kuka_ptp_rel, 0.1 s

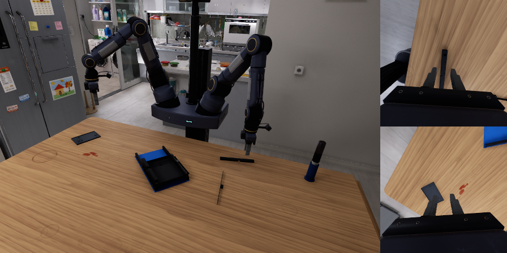R joints -25 26 -66 98 9 59 5, 401 -415 262, 0 0 -100, 70 71 0, 31. L joints 40 26 -12 125 -27 16 -100, 256 429 72, 0 -1 -100, 97 26 0, 34. Torso joints 552. Base. Camera 1300 501 723, -83 -32 -46, -37 93 3

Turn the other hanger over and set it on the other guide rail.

L: PTP_REL {A1 -0.21, A2 0.53, A3 -0.27, A4 0.03, A5 -0.14, A6 -0.56, A7 0.27}
